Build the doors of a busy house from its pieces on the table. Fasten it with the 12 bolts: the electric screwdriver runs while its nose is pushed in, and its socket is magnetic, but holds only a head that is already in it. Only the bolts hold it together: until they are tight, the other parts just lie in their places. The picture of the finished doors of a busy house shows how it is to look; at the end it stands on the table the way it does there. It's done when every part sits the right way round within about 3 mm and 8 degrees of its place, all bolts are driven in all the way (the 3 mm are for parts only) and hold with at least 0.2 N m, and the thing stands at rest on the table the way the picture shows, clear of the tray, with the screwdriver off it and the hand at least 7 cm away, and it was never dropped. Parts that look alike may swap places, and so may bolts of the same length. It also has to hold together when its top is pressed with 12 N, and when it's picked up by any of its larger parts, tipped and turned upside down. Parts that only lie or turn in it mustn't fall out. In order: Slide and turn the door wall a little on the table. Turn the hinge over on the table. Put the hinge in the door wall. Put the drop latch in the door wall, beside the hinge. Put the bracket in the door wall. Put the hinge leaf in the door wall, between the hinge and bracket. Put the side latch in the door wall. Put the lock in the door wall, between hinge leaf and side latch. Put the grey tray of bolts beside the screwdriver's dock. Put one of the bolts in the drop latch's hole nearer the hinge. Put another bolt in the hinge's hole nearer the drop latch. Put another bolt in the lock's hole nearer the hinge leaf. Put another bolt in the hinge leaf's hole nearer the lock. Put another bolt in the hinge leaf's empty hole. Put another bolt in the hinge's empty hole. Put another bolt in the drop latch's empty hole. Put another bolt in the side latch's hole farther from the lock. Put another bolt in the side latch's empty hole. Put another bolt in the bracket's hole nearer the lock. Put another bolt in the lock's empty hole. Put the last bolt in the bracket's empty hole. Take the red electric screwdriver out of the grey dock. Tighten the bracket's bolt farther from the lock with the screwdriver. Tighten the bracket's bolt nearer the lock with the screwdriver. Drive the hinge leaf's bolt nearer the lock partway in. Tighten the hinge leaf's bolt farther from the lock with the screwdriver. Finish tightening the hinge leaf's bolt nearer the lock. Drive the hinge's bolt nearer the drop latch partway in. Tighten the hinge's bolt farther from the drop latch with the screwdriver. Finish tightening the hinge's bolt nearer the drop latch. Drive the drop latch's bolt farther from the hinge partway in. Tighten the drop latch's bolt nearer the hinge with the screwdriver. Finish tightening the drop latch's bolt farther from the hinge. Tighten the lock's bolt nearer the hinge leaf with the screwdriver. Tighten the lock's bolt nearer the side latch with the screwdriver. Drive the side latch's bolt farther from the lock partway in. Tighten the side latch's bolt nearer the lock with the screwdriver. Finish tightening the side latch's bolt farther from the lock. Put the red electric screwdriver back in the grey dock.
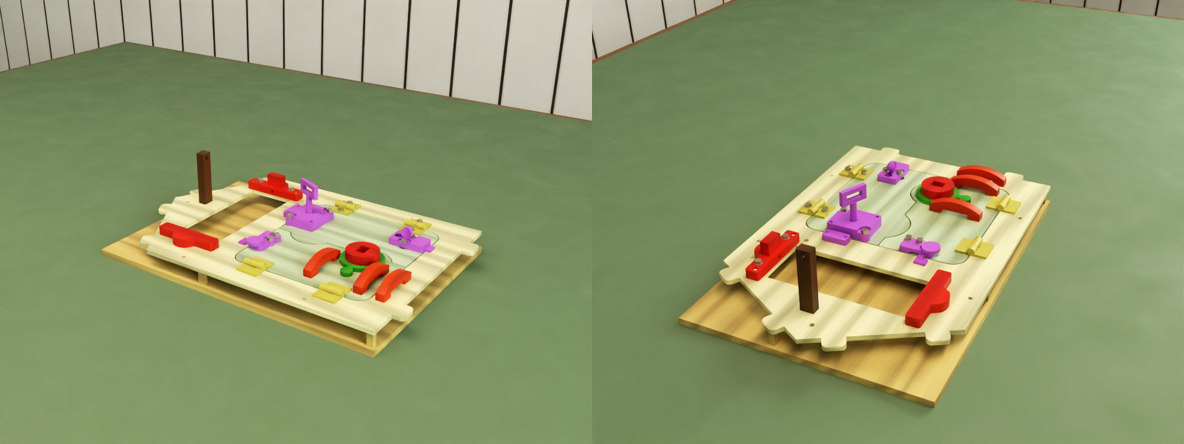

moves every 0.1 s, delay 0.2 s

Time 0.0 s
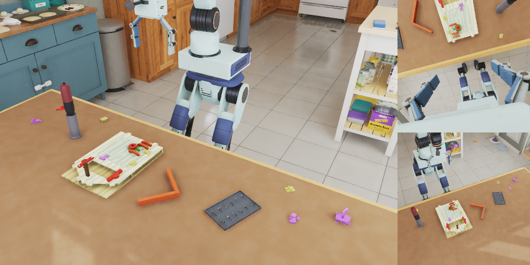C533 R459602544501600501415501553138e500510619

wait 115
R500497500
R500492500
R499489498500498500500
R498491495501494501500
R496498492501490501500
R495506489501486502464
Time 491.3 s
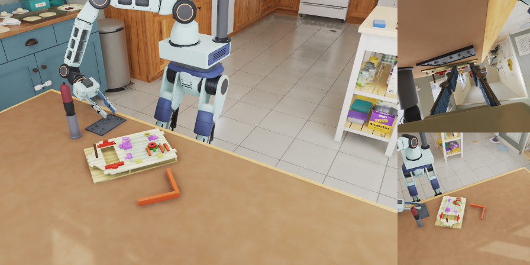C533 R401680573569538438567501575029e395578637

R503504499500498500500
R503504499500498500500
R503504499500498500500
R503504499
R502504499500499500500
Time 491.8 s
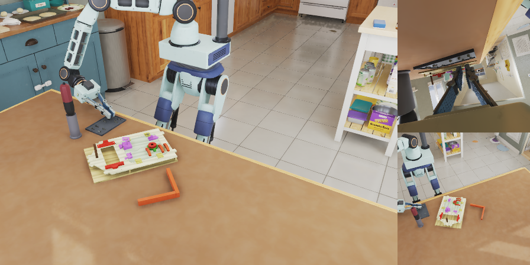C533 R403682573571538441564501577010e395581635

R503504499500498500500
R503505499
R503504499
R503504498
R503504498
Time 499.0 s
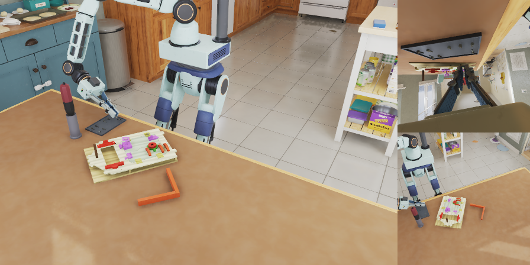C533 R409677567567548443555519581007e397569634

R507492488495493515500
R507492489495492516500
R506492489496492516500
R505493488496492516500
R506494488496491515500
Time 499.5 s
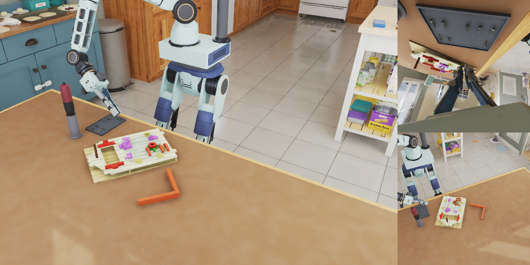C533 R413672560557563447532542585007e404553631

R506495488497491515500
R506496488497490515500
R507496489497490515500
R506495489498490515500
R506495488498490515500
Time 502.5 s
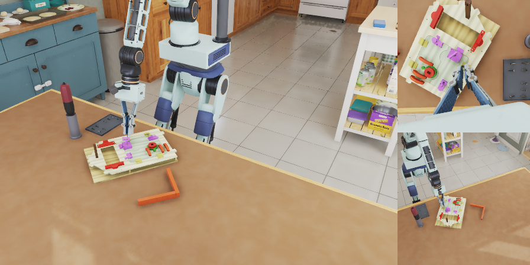C533 R432675528491597478407499536006e460533586

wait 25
R500501500500499499500
R500504501
R500506501
R500505501499500500500
R500503501
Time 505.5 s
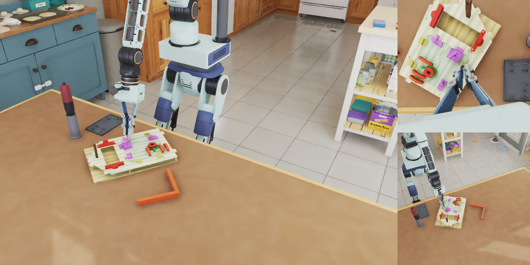C533 R432676529492597478406500535007e458533586

R500502501
hold
hold
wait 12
R499500499501499499500
R499500499502499499500
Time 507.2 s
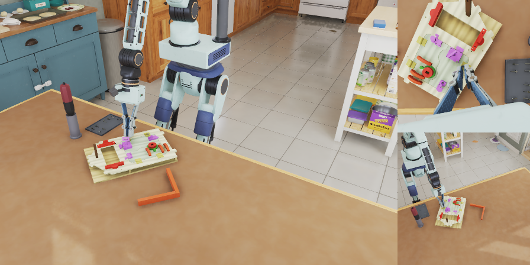C533 R432677529492597477406500535006e457534585

hold
R501500500
hold
hold
hold
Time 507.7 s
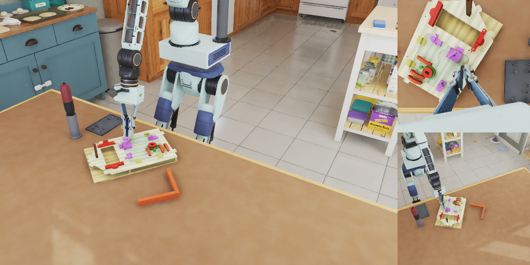C533 R432677529493597479406500534006e457534585

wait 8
R500500500500501500500
R501500499
hold
R500500500500500501500
hold
hold
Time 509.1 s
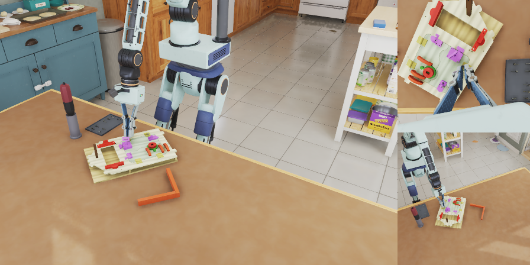C533 R432677528492597479406500535006e457534585

hold
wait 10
R500500500499500500500
hold
hold
hold
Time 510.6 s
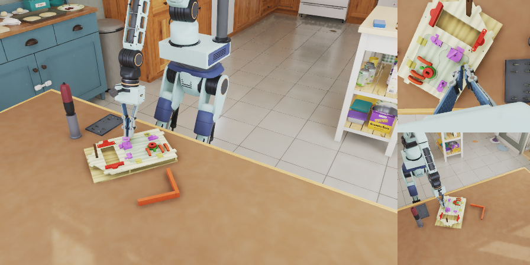C533 R432677528492597478406500535006e458534585

hold
R500500501500500501500
hold
hold
hold
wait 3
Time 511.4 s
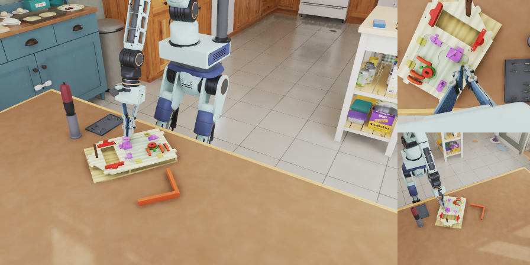C533 R432677529491597478406499535006e459534585

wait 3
R500501500
R500503500
R500504499
R500503499
hold
R500500500
hold
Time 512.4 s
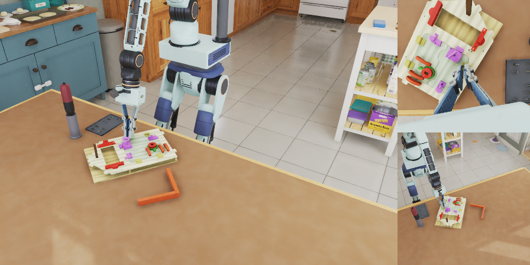C533 R432678528491597478406499535007e458535584

hold
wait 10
R500500500500500500503
hold
R500499500
R500497500
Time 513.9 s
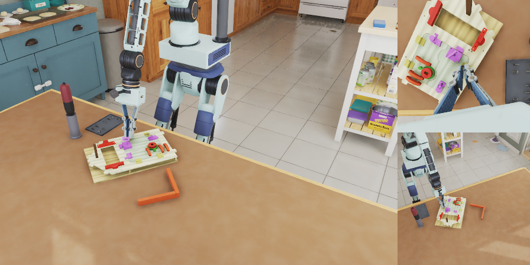C533 R432678528491597478406499535008e458535584

R500494500
R500492500
R501491501500500500515
R501493501
R500494500
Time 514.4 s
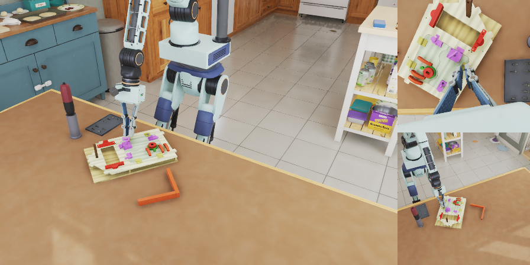C533 R432675528491597478406499535009e459533586

R500497500
hold
hold
hold
hold
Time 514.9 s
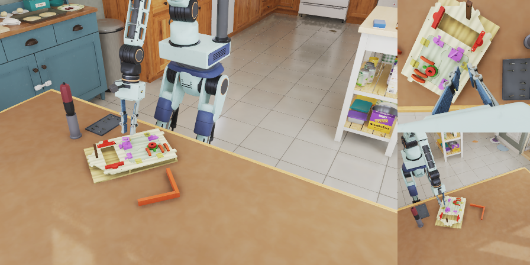C533 R432673529491597478406499535024e460532586

hold
hold
hold
hold
hold
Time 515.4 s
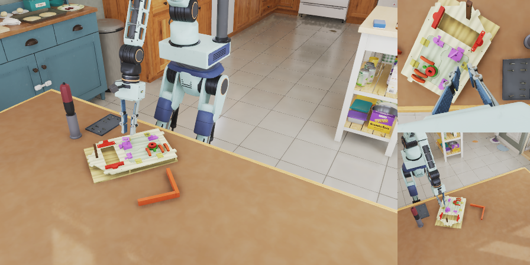C533 R432673529491597478406499535024e460532586

hold
hold
hold
hold
hold
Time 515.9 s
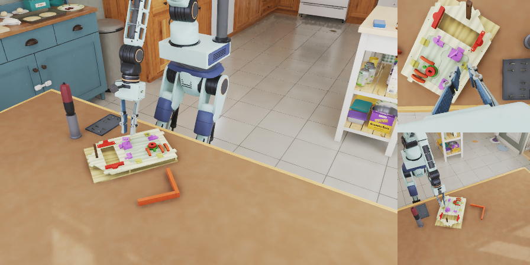C533 R432673529491597478406499535024e460532586

hold
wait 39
R500496500
R500491501500500499516
R499484502501501498500
R497477503502504496500
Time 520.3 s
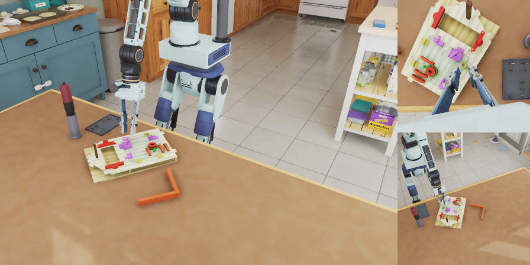C533 R432673529491597478406499535024e460531587

R494475505504507492500
R491478508505509488500
R489481509506511487500
R490485510506511487500
R491489511506511487500
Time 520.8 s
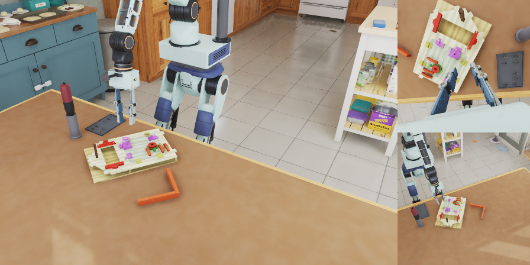C533 R429660532502599484412509546040e454526595

R489492511506512487500
R489492511506512487500
R490493512506512488500
R489494512506513489500
R489494512506513489500
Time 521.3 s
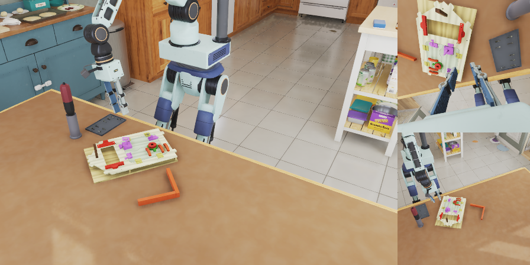C533 R424655537522597492426521564040e447529597

R489496513506513488500
R489496513506513489500
R489497514506513489500
R489499515506513489500
R488500515506514489500
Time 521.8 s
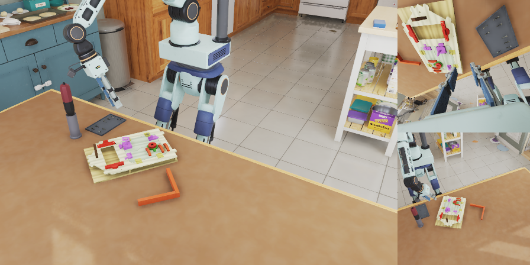C533 R417652543540591496450526583040e437534598

R488500515506514490500
R488501515505514490500
R488503515505514490500
R488503515505514489500
R488503515504514489500
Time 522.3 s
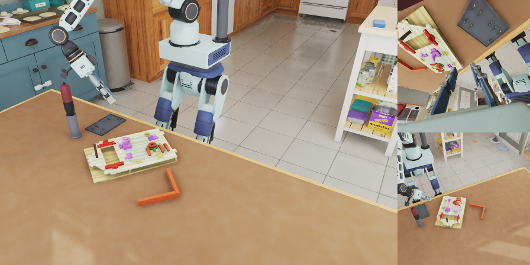C533 R411652552557582493479523595040e428541600

R488505516503514490500
R488506516503515490500
R488507517503515490500
R489509518502514489500
R489510518501514489500
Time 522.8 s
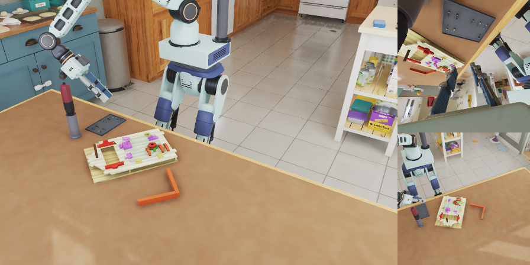C533 R404654560568570481510517598040e417549606

R488512518501515489500
R489514518500515489500
R489516517499514488500
R489519516499513489500
R490522516499513489500
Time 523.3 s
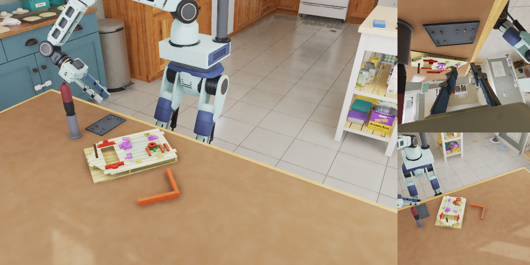C533 R397661571574554461542508590040e404562617

R493523514498511490500
R495524511498508492500
R496523506499505495500
R497519503499503498500
R498515501
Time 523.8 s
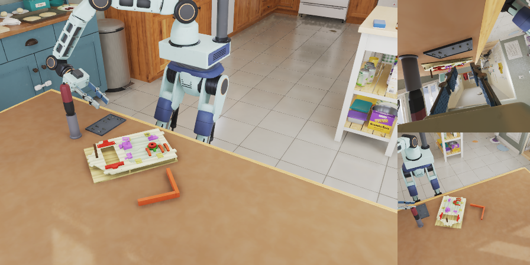C533 R393672578574540446559501581040e397577626

R500511501500501500500
R500506500
R500502500
hold
hold
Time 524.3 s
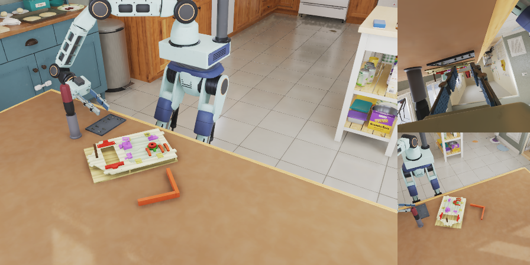C533 R392679579573537443561500579040e396585627

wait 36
R500500500500500500470
R501501500
R502503499
R502504498500499500500
R503504498
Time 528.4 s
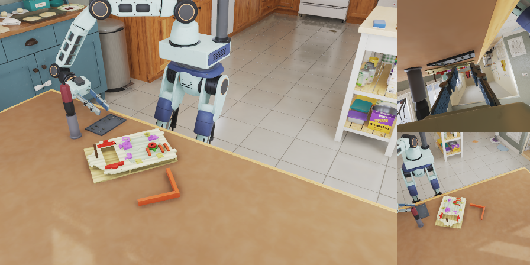C533 R392680579573538443561500579023e396585627

R503504499
R503504499
R503504498
R503504498500499500500
R503504499
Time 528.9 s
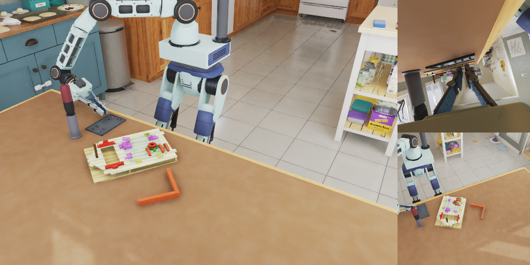C533 R393682578574538444561500579010e396586627

R503503499
R503503498
R502503498
R502504498
R502504498
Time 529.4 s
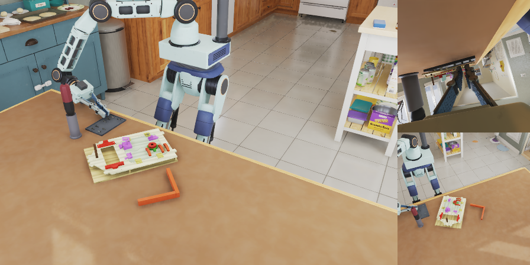C533 R395684578574538444560500580010e396587626

R503503498
R503503499
R502503499
hold
hold
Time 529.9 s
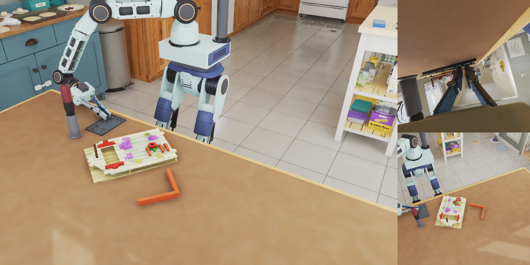C533 R397686577574538444560500580010e396588625

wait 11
R501501500
hold
R501501500
R501501499
R501502499
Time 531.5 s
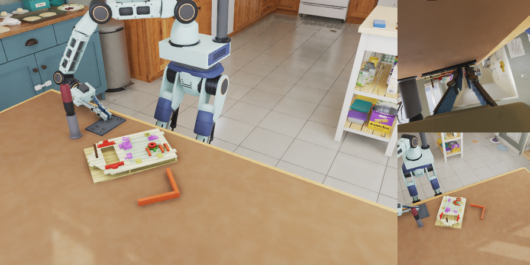C533 R397686576574537444560500580010e396588625

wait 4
R501501500501500501497
hold
R501501500500500500500
R500502500
hold
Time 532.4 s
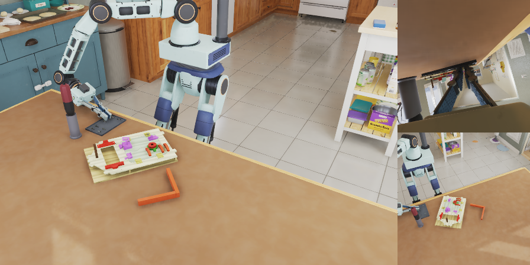C533 R397686576574538444560500580007e396588625

hold
hold
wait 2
Re498500508
hold
hold
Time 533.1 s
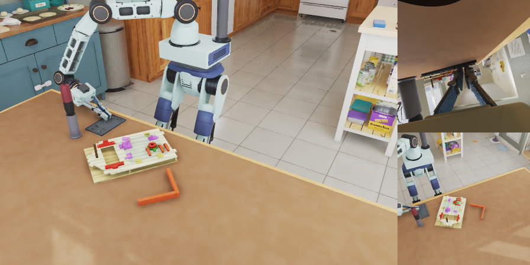C533 R397686576574537444560501580007e396588625

hold
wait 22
R500500500
R500496501
R500490500500499501500
R501485497498498505500
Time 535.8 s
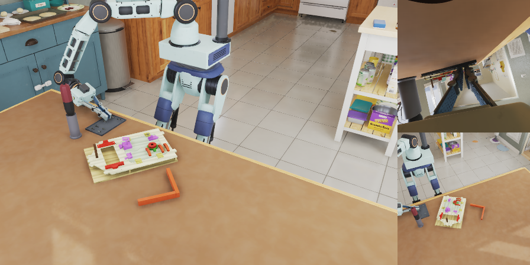C533 R397686576574538444560500580007e396588627

R504484494496497509500
R506484491494495512500
R507486489493494514500
R508489489493493515500
R508491489493493515500
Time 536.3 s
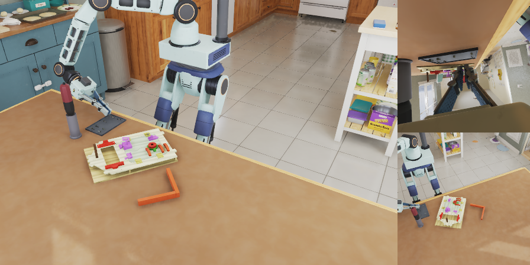C533 R400678573570546446553518583007e398572626

R507491489493493515500
R507492489494492515500
R507493489494491515500
R508493488494491515500
R508494489494491515500
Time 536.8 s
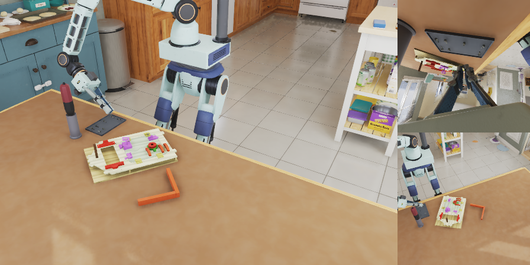C533 R404673567563557448534539585007e403560624

R508495489495491515500
R507495488495491515500
R507495488495490515500
R508495488495490514500
R508496489496490514500
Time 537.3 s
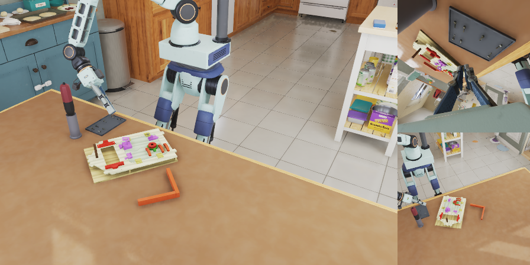C533 R408670561554569451506555584007e409549622

R508496489497489514500
R508497488497489514500
R508497488497489514500
R508497489497488514500
R508497489497488514500
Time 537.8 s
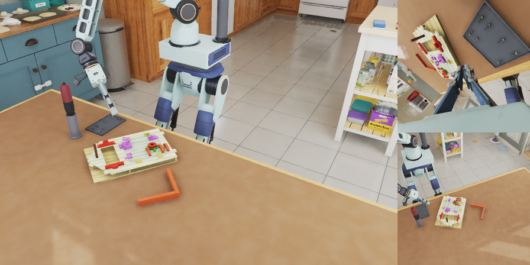C533 R413668554542579456470558576007e418539619

R508497489498488513500
R508498489499488513500
R508499489499488513500
R509499489499487513500
R509499489499487513500
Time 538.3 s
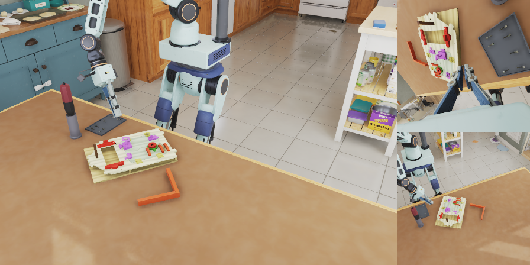C533 R417667548531586461443550565007e423534616

R508499489500487513500
R507500488501487513500
R508501488501487512500
R509501488501487512500
R508502489502486512500
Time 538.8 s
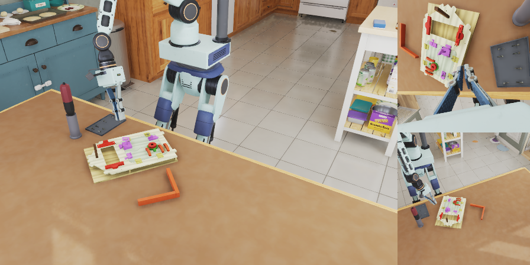C533 R422666542519592467418533546007e432530609

R508502489502486512500
R507504488502487512500
R508506489503487511500
R507507491503489509500
R505507493502492507500
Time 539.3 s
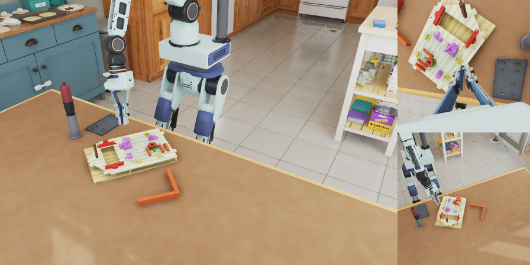C533 R427669535504596474403510521007e446529597

R503508495501494505500
R502510496501495504500
R501510498
R501508499
R500504500
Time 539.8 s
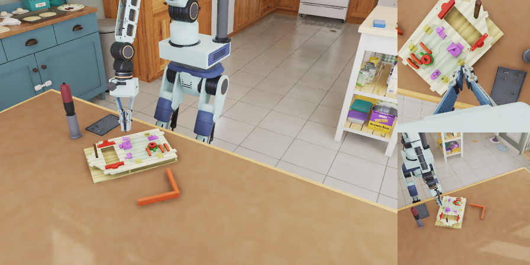C533 R429673533498597476400501510007e451531592

hold
hold
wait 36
R500502501
R501505501501500500500
R501506501
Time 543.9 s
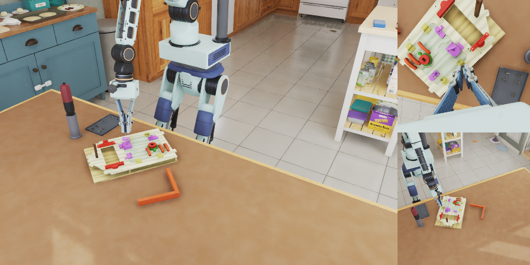C533 R429675532498597476401501510007e450532591

R501504500501500500500
R500503501
hold
hold
hold
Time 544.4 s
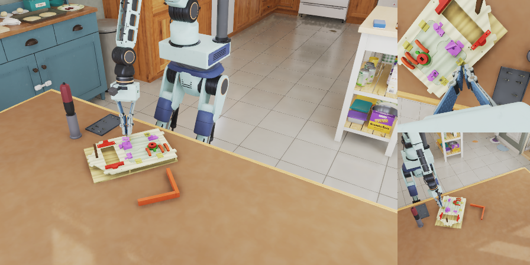C533 R430677533498597478401501510007e450534589

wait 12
R500500500500500501500
R500500499
R501500499
hold
hold
hold
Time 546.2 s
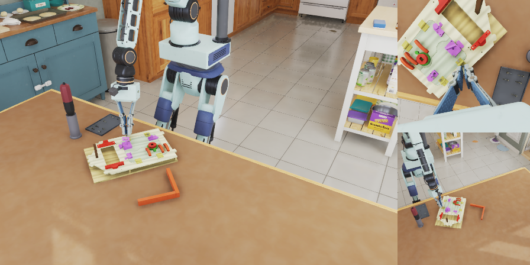C533 R430677533497597478401500510007e451534588

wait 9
R500502500
R500504500
R500504500
hold
hold
hold
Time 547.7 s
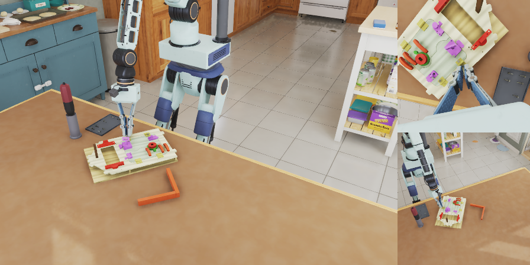C533 R430678533497597477401500510007e451535588

hold
hold
hold
hold
hold
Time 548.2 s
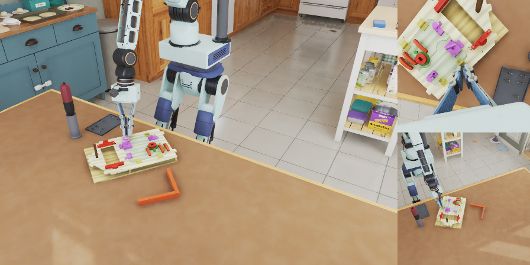C533 R430678533497597477401500510007e451535588

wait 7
R500501500
hold
hold
hold
hold
